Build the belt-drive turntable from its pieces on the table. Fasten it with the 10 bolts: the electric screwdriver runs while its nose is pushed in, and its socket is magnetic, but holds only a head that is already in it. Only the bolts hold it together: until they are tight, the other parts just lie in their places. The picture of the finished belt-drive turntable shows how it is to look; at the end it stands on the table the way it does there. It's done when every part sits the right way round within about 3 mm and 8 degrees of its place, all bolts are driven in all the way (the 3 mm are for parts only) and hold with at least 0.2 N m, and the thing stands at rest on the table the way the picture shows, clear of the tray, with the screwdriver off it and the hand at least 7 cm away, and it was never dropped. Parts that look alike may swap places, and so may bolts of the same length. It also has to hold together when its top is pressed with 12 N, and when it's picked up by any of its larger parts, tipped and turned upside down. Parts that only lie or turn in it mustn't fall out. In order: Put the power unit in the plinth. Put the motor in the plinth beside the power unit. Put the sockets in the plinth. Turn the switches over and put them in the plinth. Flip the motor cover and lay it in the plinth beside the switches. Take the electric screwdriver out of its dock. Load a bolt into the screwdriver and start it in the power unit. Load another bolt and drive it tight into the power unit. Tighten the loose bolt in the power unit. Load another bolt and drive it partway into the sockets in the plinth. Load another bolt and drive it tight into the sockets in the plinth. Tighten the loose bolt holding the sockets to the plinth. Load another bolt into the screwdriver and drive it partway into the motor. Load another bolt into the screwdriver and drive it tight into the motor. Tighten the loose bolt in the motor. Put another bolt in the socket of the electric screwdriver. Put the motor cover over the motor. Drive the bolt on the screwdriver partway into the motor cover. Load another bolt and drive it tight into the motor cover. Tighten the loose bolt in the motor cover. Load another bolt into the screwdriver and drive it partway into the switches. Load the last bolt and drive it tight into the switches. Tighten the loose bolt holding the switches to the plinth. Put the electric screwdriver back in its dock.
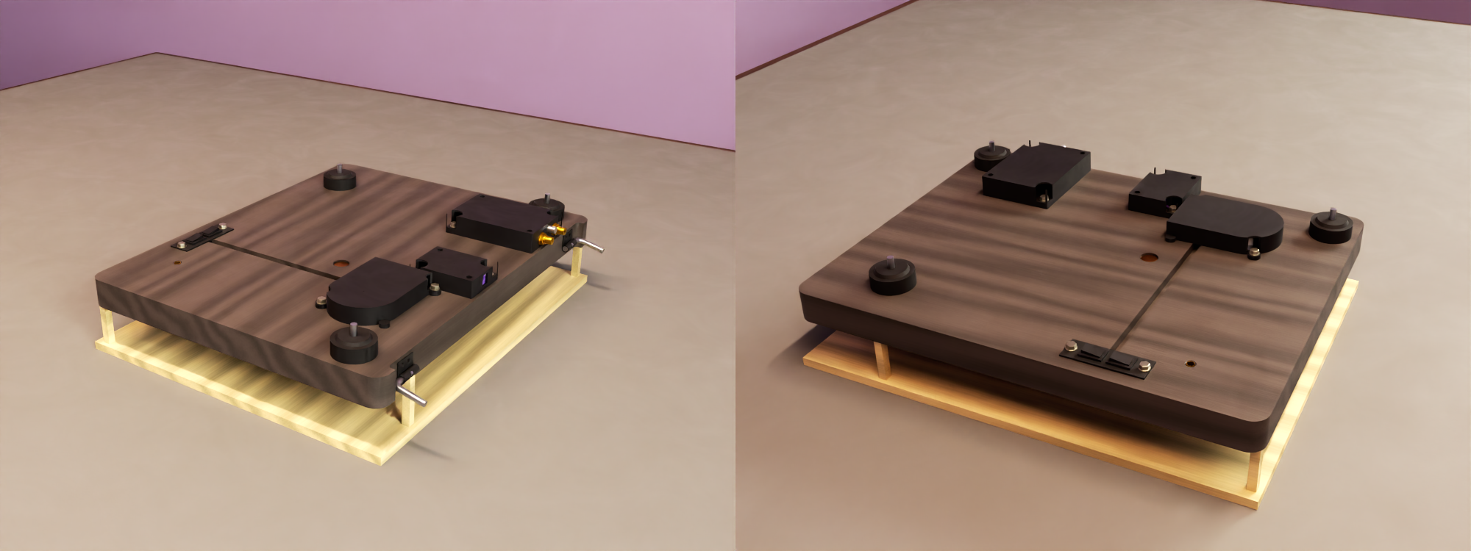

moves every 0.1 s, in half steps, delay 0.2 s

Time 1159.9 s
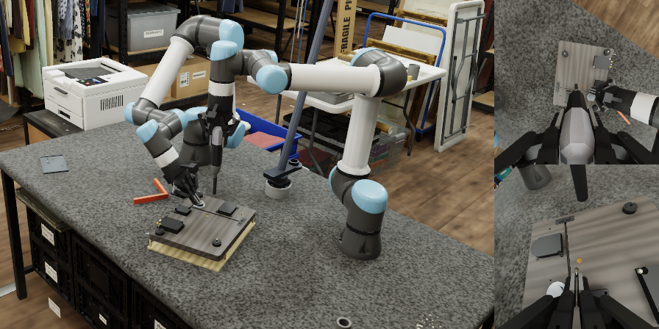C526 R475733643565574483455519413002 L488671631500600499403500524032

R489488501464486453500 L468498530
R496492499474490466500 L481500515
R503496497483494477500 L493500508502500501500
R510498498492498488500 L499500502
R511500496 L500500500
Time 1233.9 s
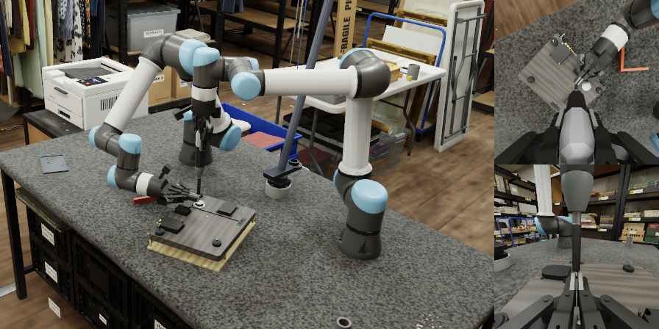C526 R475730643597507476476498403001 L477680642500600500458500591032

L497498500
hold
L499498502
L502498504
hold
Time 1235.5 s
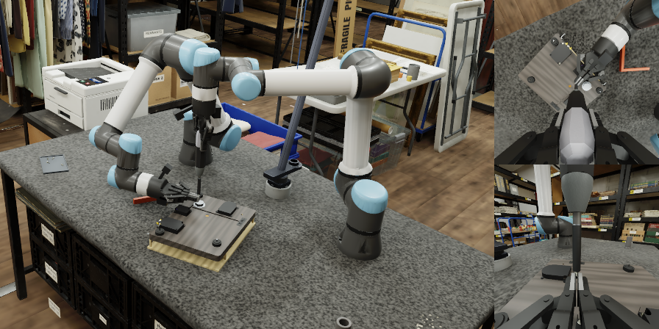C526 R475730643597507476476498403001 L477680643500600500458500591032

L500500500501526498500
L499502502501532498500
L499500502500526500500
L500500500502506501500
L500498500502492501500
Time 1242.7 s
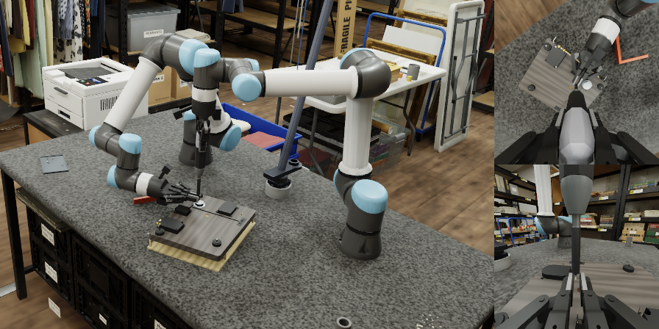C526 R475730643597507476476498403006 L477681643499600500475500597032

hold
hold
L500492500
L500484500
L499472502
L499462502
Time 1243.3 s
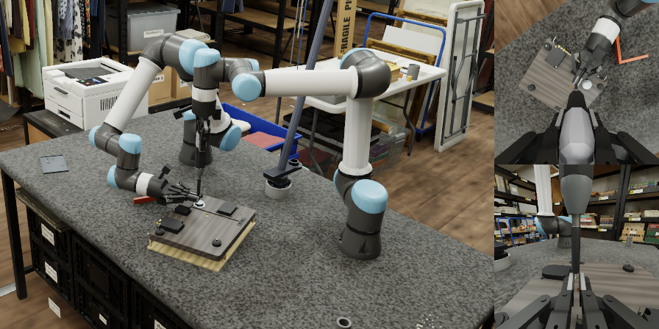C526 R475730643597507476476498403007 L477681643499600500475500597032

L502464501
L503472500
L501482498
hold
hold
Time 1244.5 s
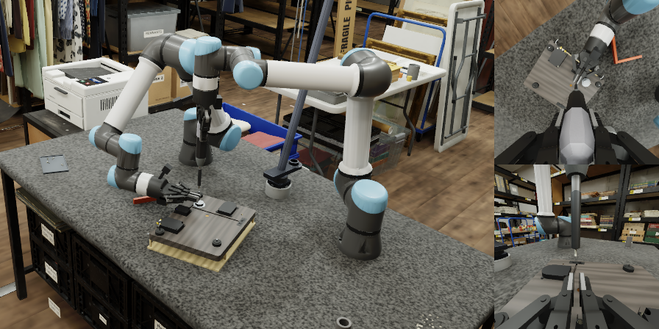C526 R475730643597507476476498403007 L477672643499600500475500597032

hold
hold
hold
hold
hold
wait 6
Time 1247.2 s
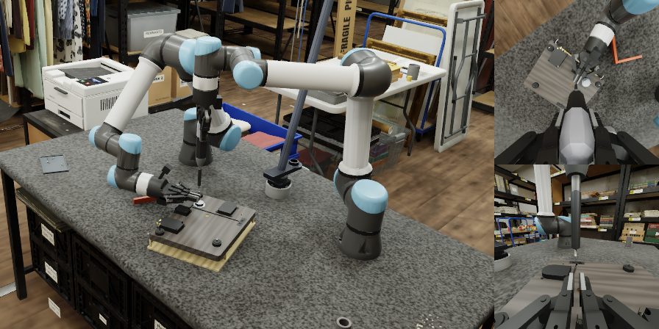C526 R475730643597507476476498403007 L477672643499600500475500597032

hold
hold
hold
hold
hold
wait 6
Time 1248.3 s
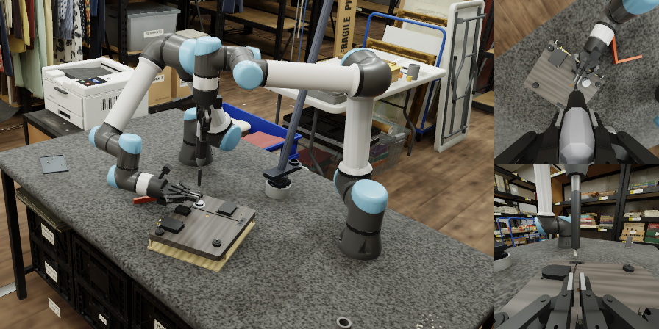C526 R475730643597507476476498403007 L477672643499600500475500597032

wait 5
R497500500
R493500502
R489500504
R482502508499500502500 L499498502500496500500
R473504513496498505500 L497502503500490500500
R460504518488498511500 L498508506500482500500
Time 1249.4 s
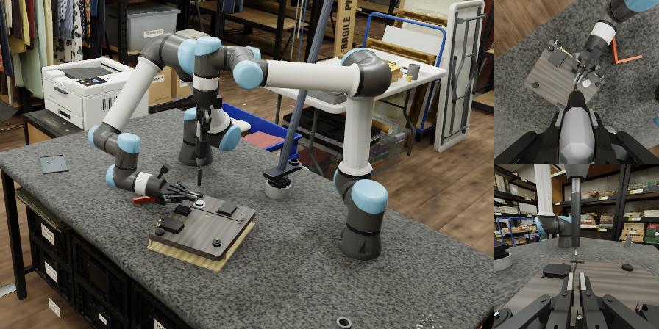C526 R473730643597507476476498403007 L477672643499600500474500597032

R448504526480496517500 L496514510500472500500
R436506537473494524500 L497518513500460500500
R429510544466492529500 L495522514500450500500
R422510549462490534500 L495526517500442500500
R418508551461488535500 L495530517500442500500
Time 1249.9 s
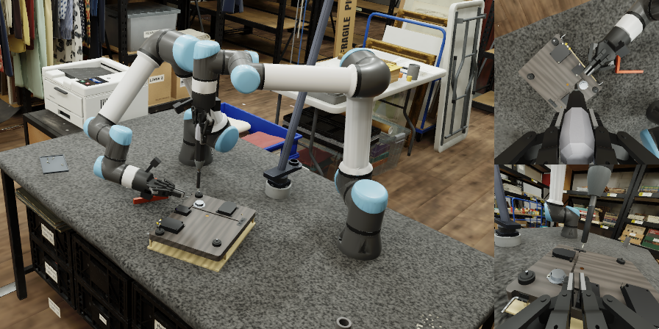C526 R459732651596518477481478404007 L476676645499600500449500586032

R415508551461486535500 L495528517500444500500
R414510552463482536500 L494528519500442500500
R418510553463480536500 L494524516500446500500
R417510552463478536500 L495520514500454500500
R417510552464476535500 L498514511500466500500
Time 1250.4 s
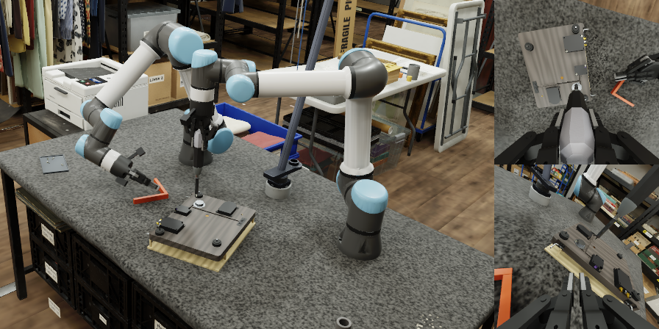C526 R436734665589540478506442419007 L475685650499600499411500546032

R414512555465474536500 L501510508500478500500
R418512553468474536500 L499504504500488500500
R418512551470470535500 L499500502
R414512549470468535500
R414510549471466533500
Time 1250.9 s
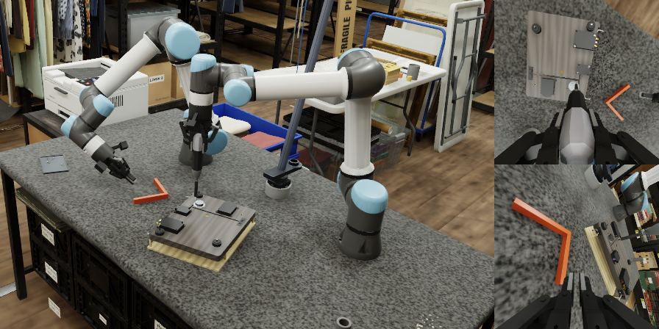C526 R413738679577560480543427447007 L474688652500600499403500523032

R413508551472466534500
R413508554474464533500
R413508554477462533500
R413508554478460531500
R414508552479460533500
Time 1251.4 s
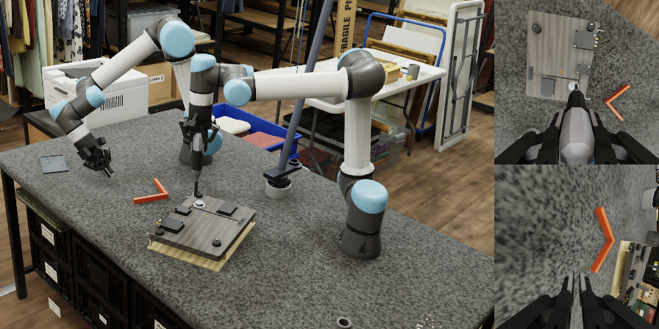C526 R388740694562577484576436486007 L474688652500600499403500524032

R416510554482460532500
R416512554484456531500
R415512551484454531500
R415510551486456531500
R415508551489456530500
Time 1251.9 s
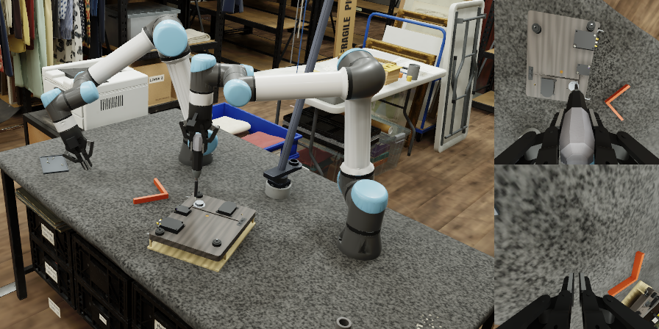C526 R365743708543590489588462529007 L474688652500600499403500524032

R415506551492454530500
R415504551493452529500
R411506553496452529500
R413510554498452527500
R420510549499456526500
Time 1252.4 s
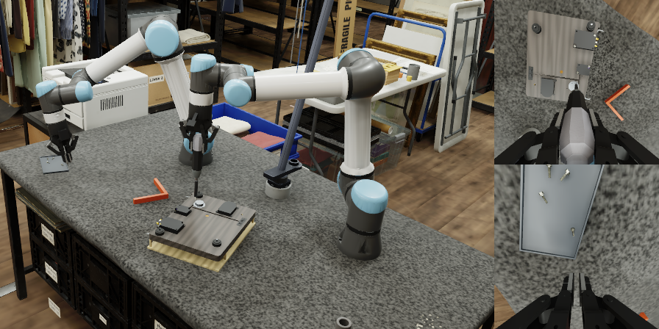C526 R341744723521598495573488567007 L474688652500600499403500524032

R433510540500464521500
R450506530501472517500
R465504522501480511500
R481502510501488508500
hold
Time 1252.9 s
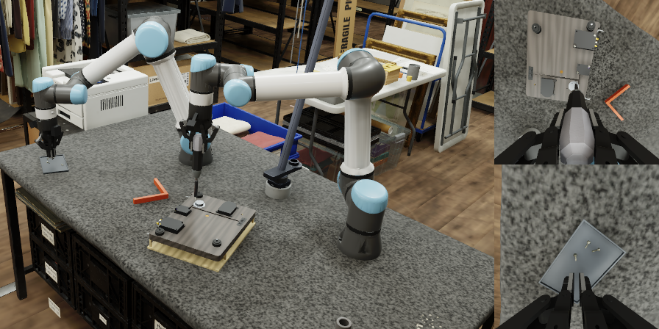C526 R324746733505600498549499587007 L474688652500600499403500524032

hold
hold
hold
R499500502
hold
R500500500
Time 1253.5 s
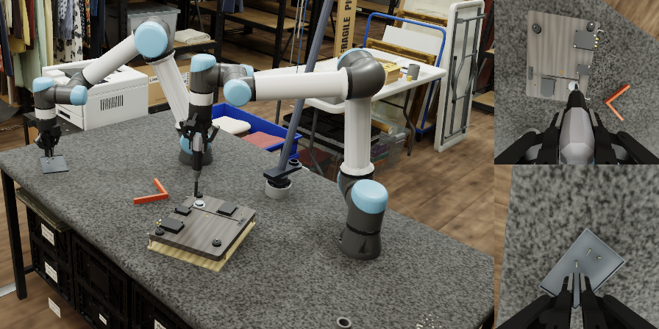C526 R321746735501600499544501590007 L474688652500600499403500524032

hold
hold
hold
hold
hold
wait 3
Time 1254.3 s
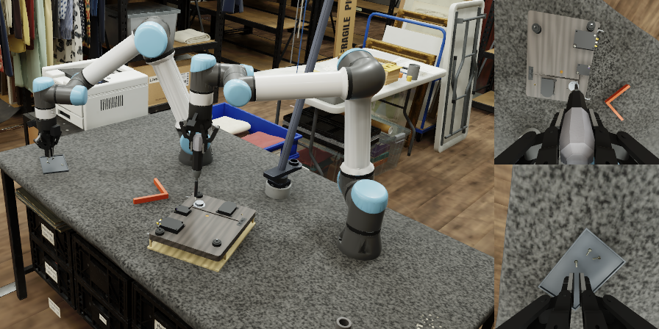C526 R321746735501600499544501590007 L474688652500600499403500524032

hold
hold
hold
hold
hold
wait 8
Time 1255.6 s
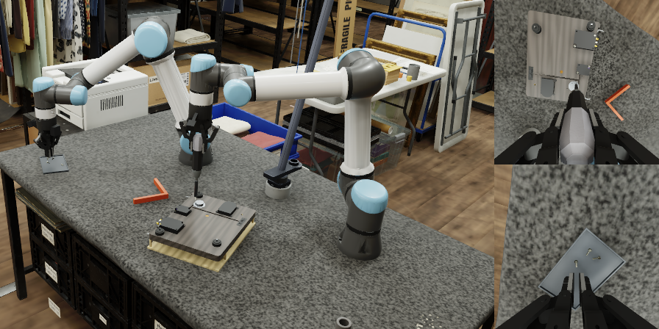C526 R321746735501600499544501590007 L474688652500600499403500524032

hold
hold
hold
hold
hold
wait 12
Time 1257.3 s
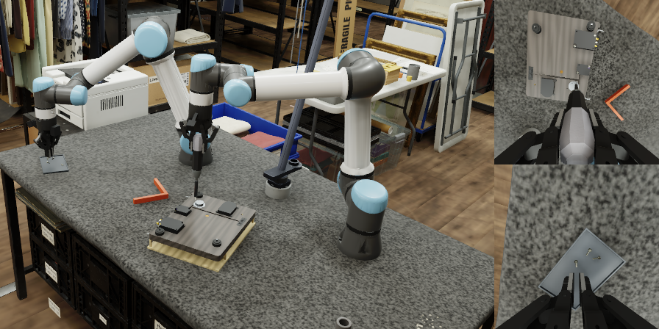C526 R321746735501600499544501590007 L474688652500600499403500524032

hold
hold
hold
hold
hold
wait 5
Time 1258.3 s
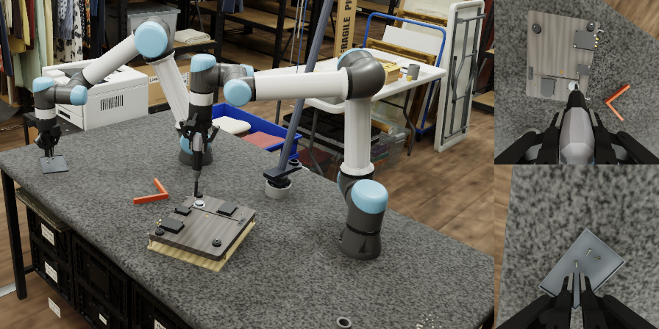C526 R321746735501600499544501590007 L474688652500600499403500524032

hold
hold
hold
hold
hold
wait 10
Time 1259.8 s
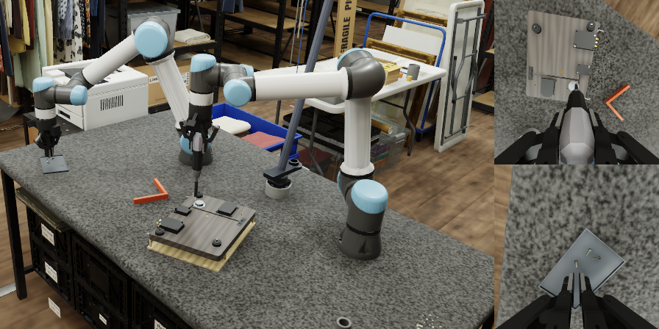C526 R321746735501600499544501590007 L474688652500600499403500524032

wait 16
R500500500500498500500 L500498500
R500506500500496500500 L500504500
R499514502500492500500 L500508500
R499524502500488500500 L498514499
R500528503500484500500 L498516499
R502526501500486500500 L500516500
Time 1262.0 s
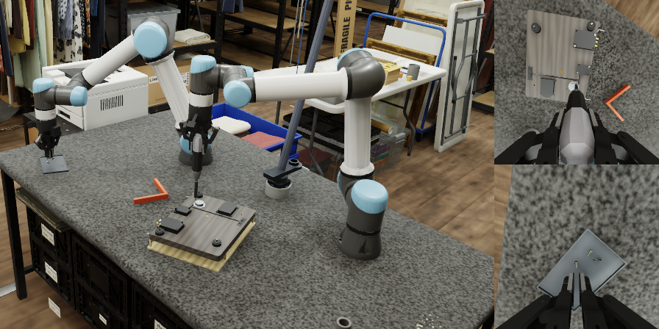C526 R321748735501600499541501591007 L474689652500600499403500524032

R500518500500492500500 L500510500
R500510500500496500500 L500506500
R502508501 L498504499
L500502500
R500504500 L500502500
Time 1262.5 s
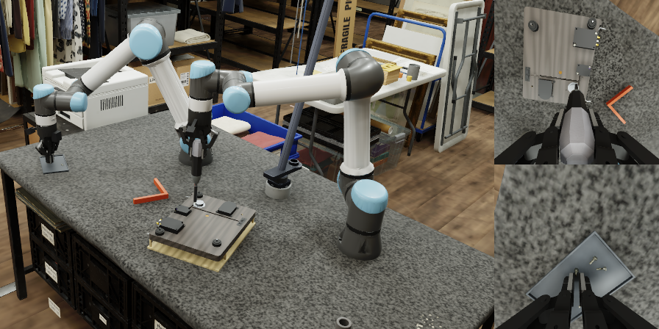C526 R321753735501600499532500595007 L474693652500600499403500524032

R498504499
L500500500
L500500500
R500504500500500500495 L500500500
L500500500
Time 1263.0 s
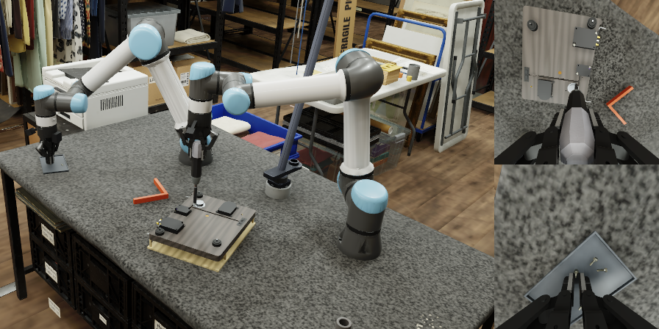C526 R321754735501600499532500595007 L474694652500600499403500524032

L500502500
hold
hold
hold
hold
hold
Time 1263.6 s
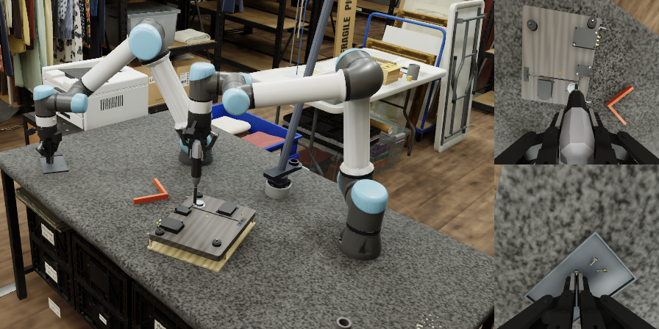C526 R321754735501600499532500595002 L474695652500600499403500524032

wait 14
L498498499
L498496499
hold
hold
L502498501
hold
L502498501
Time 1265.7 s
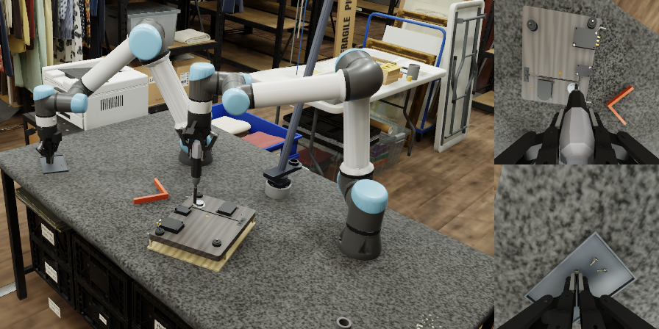C526 R321754735501600499532500595002 L474695652500600499403500524032

L500500503
L499500502
L497498500
hold
L498498499
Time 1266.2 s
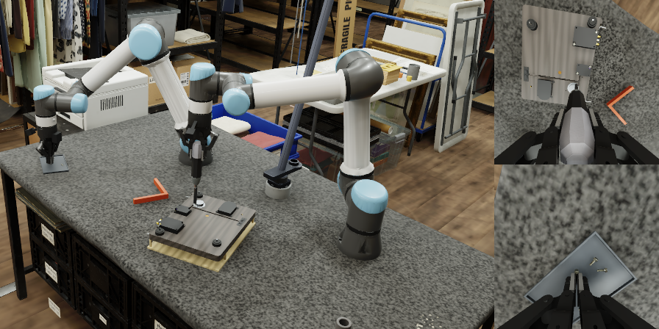C526 R321754735501600499532500595002 L474695653500600499403500524032

hold
L500498497
L501498498
hold
hold
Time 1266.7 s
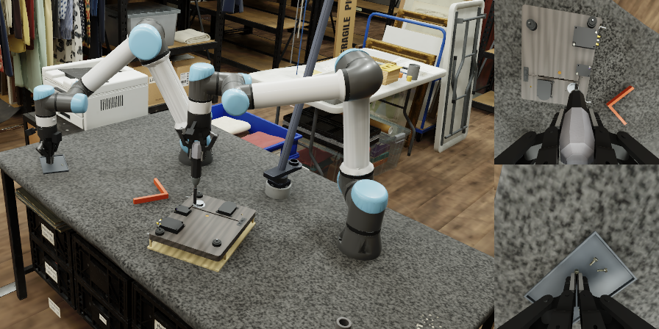C526 R321754735501600499532500595002 L474695652500600499403500524032

L500498500
hold
hold
hold
hold
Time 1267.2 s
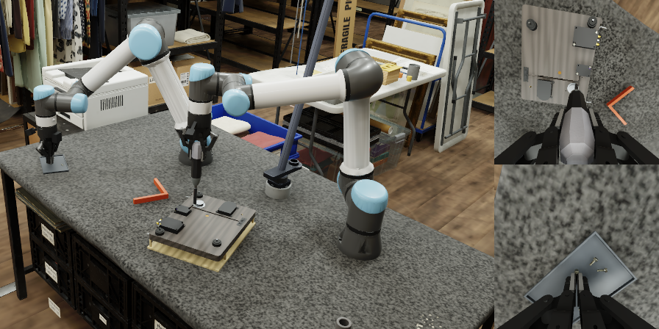C526 R321754735501600499532500595002 L474695652500600499403500524032

hold
hold
L500498500499500502500
hold
hold
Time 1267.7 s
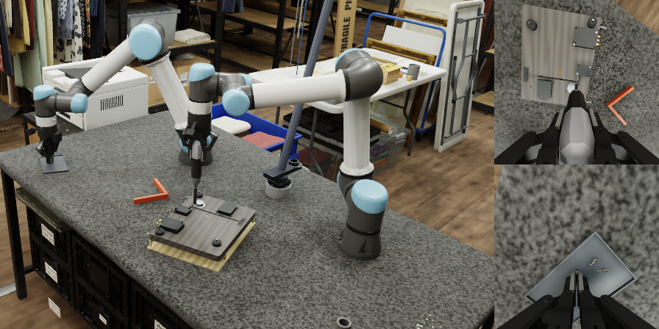C526 R321754735501600499532500595002 L474695652500600499403500524032

hold
hold
hold
hold
hold
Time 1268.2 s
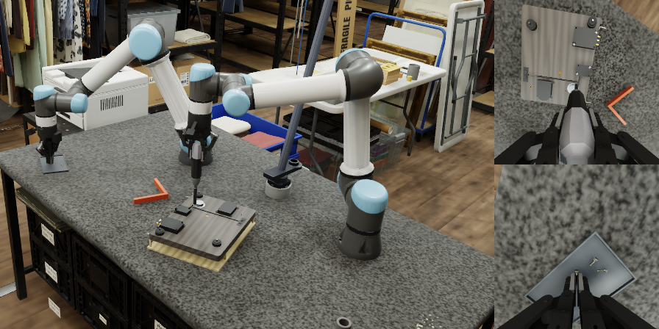C526 R321754735501600499532500595002 L474695652499600499403500524032

hold
hold
hold
hold
L500500500
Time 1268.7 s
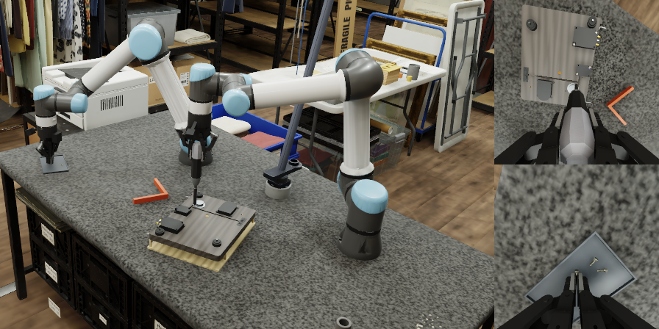C526 R321754735501600499532500595002 L474695652499600499403500524032

L502502501
L502504501
L500502500
L498502499
L498500499
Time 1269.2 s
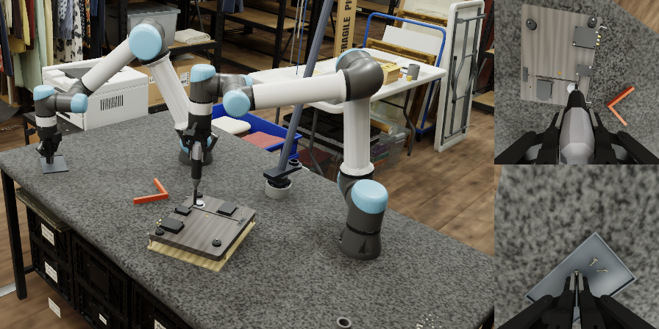C526 R321754735501600499532500595002 L474696652499600499403499524032

hold
hold
L503498500
L502498501
hold
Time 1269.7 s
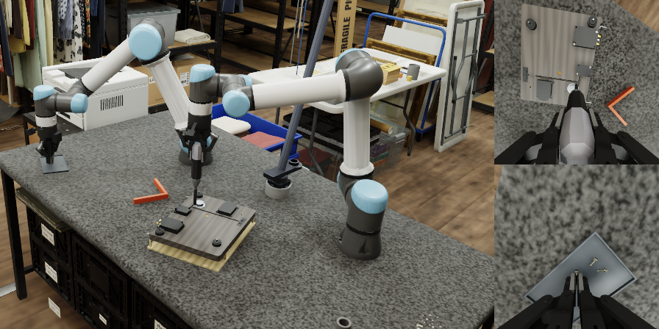C526 R321754735501600499532500595002 L474696652499600499403500524032

L499500502
L499500502
hold
L497498500
hold
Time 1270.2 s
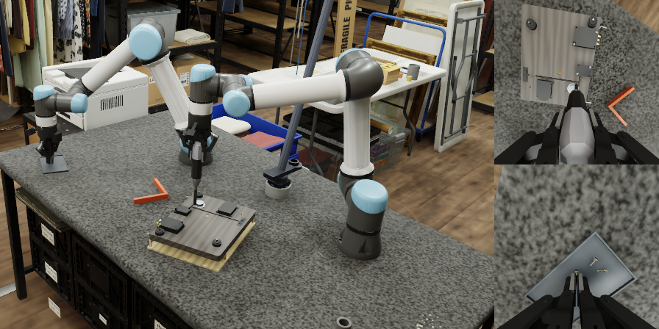C526 R321754735501600499532500595002 L474696653499600498403500524032

L498498499
L500500497
L501498498
L501498498
hold
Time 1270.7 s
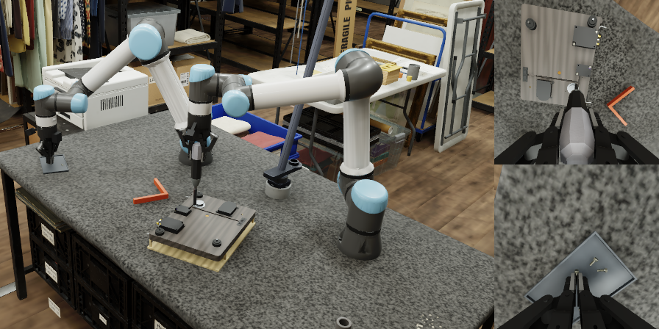C526 R321754735501600499532500595002 L474696652500600499403500524032

L500498500
hold
hold
hold
hold
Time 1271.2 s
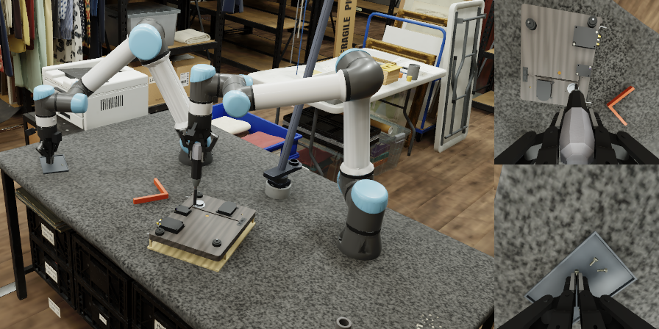C526 R321754735501600499532500595002 L474696652499600499403499524032

hold
hold
hold
hold
hold
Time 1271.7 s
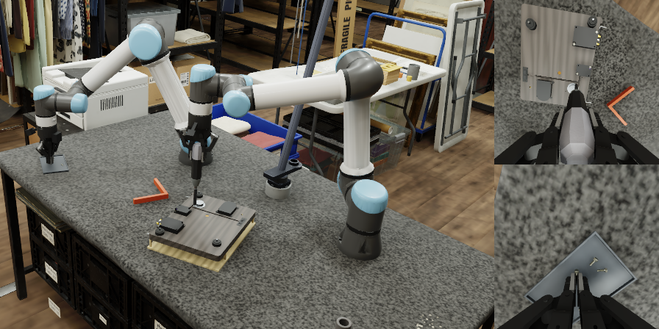C526 R321754735501600499532500595002 L474696652499600499403499524032

hold
hold
hold
hold
hold
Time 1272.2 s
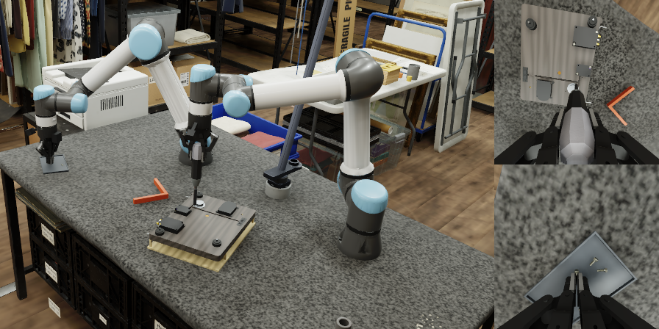C526 R321754735501600499532500595002 L474696652499600499403499524032

hold
hold
hold
hold
hold
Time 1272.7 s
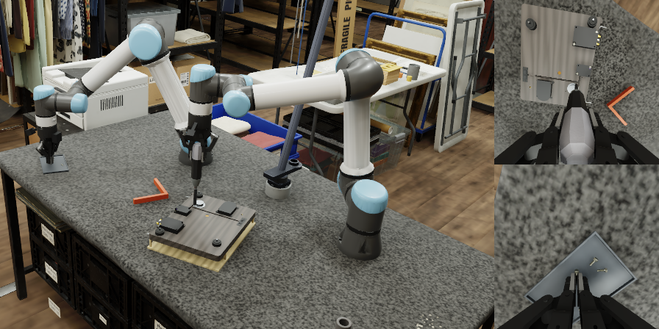C526 R321754735501600499532500595002 L474696652499600499403499524032

hold
hold
hold
hold
hold
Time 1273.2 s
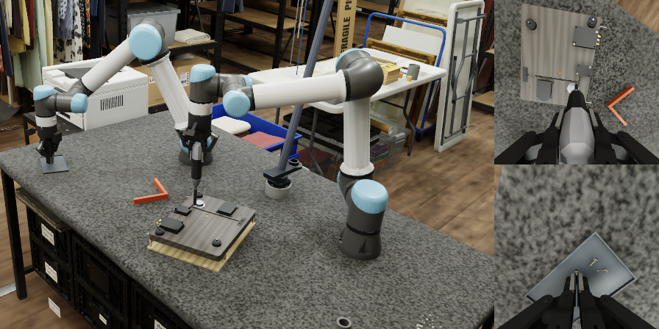C526 R321754735501600499532500595002 L474696652499600499403499524032

hold
hold
hold
hold
hold
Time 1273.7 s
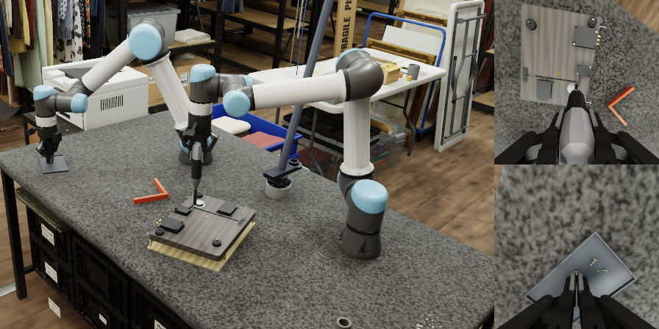C526 R321754735501600499532500595002 L474696652499600499403499524032

hold
hold
hold
hold
hold
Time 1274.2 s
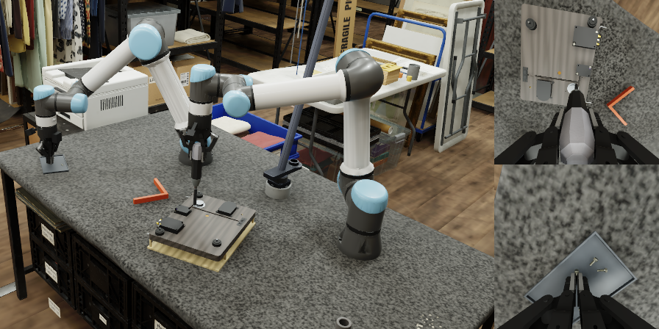C526 R321754735501600499532500595002 L474696652499600499403499524032

hold
hold
hold
hold
hold
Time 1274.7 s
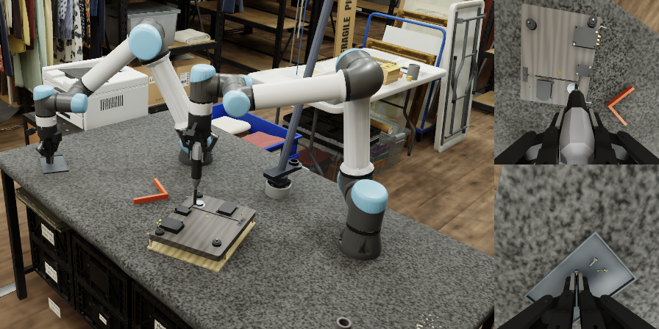C526 R321754735501600499532500595002 L474696652499600499403500524032

hold
hold
hold
hold
hold
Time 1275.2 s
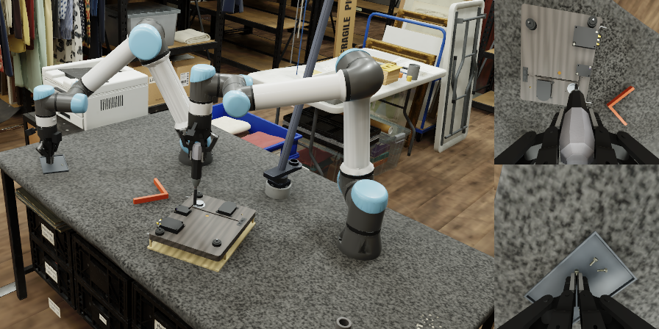C526 R321754735501600499532500595002 L474696652499600499403499524032

hold
L500500500
hold
L502500501
L500500503
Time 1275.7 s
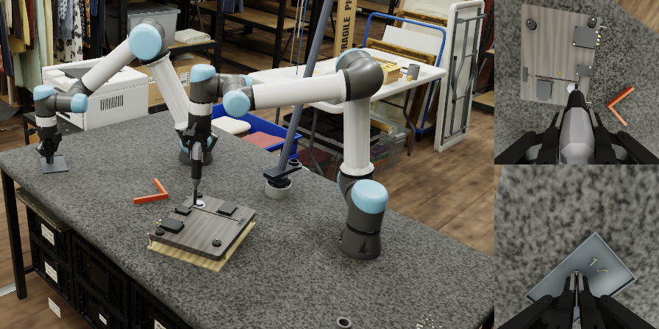C526 R321754735501600499532500595002 L474696652499600499403499524032

L497498503
L497498500
L497500497
hold
L498498499
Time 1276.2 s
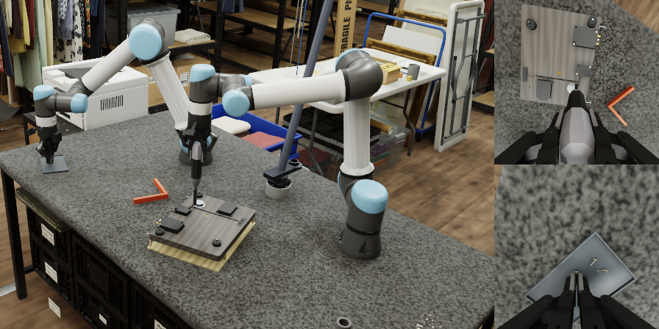C526 R321754735501600499532500595002 L474696653499600498403500524032

L500498497
L503498497
hold
L502500501
hold
